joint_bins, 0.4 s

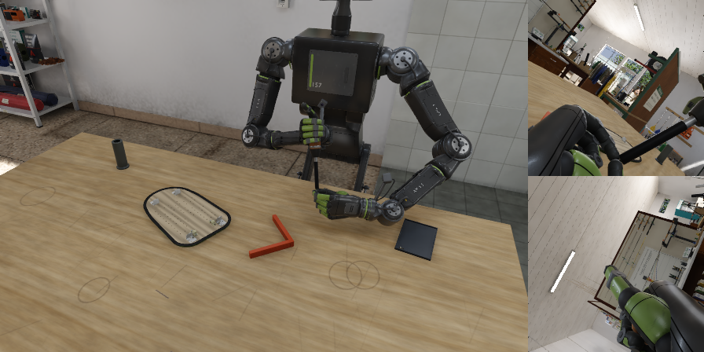R joints 22 10 -70 114 91 67 -3, 410 62 311, 61 63 47, 62 -75 20, 0, tips 65 95 80, 22 32 66, 6 29 60, -10 26 58, -29 44 73. L joints 36 41 -65 78 -7 50 129, 438 58 102, -38 -92 -7, -88 38 -28, 0, tips 17 -40 105, 19 -54 107, 7 -43 67, -10 -42 60, -22 -40 54. Torso joints 391. Base. Camera 1330 255 728, -78 -32 -54, -38 93 0

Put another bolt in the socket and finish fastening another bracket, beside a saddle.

128 128 128 128 128 128 128 0 128 128 128 128 128 128 128 128 128 128 128 128 128 128 128 116 126 138 127 134 124 114 0 128 128 128 128 128 128 128 128 128 128 128 128 128 128 128 128 128 128 128
